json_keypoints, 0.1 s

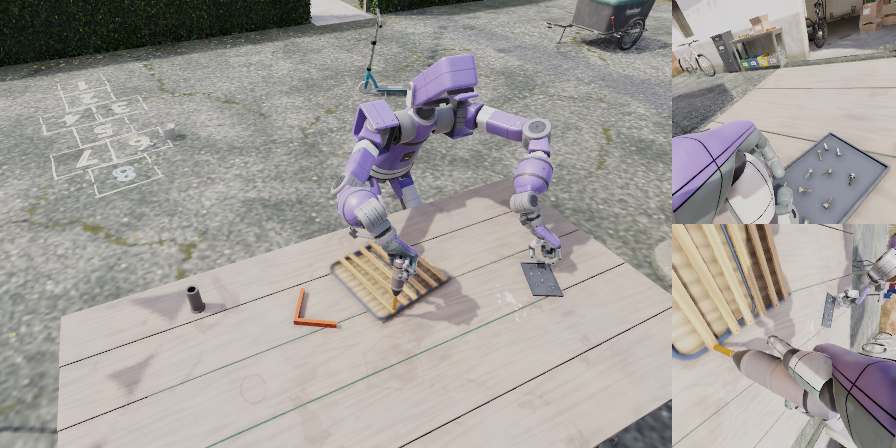R 691 -426 187, 73 -22 -65, -8 91 -40, 0, tips 70 93 79, 21 45 91, 5 41 77, -13 44 52. L 691 135 30, 22 -21 -95, -71 -70 0, 5, tips 18 -33 107, 18 -61 108, 7 -44 74, -10 -40 66. Base. Camera 1320 -912 1063, -70 31 -64, 42 91 -1
{"right": {"points": [603.6, -399.7, 264.8, 691.8, -435.3, 191.1, 690.3, -417.0, 183.1], "thumb": [69.9, 93.1, 79.1], "index": [21.3, 44.9, 90.9], "middle": [5.0, 40.6, 76.7], "ring": [-13.0, 44.1, 51.6]}, "left": {"points": [665.5, 160.5, 144.5, 682.6, 126.3, 30.1, 700.2, 143.6, 30.2], "thumb": [17.6, -32.8, 106.7], "index": [17.9, -61.1, 107.8], "middle": [6.6, -43.7, 74.4], "ring": [-9.8, -40.4, 65.7]}, "base": [0.0, 0.0, 0.000]}

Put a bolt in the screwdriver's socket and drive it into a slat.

{"right": {"points": [603.9, -399.7, 264.8, 691.8, -435.2, 190.5, 690.2, -416.9, 182.5], "thumb": [64.6, 95.4, 80.7], "index": [21.3, 42.8, 84.3], "middle": [4.7, 41.5, 70.3], "ring": [-12.3, 46.0, 49.3]}, "left": {"points": [665.2, 160.7, 144.6, 682.3, 126.3, 30.2, 700.0, 143.7, 30.4], "thumb": [17.6, -32.6, 106.7], "index": [17.7, -61.2, 107.7], "middle": [6.6, -43.7, 74.5], "ring": [-9.8, -40.6, 65.2]}}
